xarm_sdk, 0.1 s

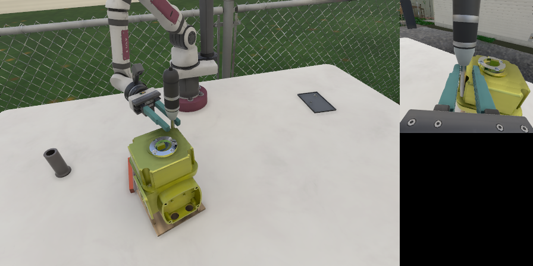R 409 -110 208, 86 49 -15, 49 -87 1, 23. Camera 866 -125 561, -74 15 -65, 22 97 -4
arm.set_servo_cartesian([409.5, -109.9, 207.6, 175.1, -81.5, 34.4])
arm.set_gripper_position(239)

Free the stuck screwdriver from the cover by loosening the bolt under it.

arm.set_servo_cartesian([409.5, -110.5, 207.7, 171.6, -81.7, 29.4])
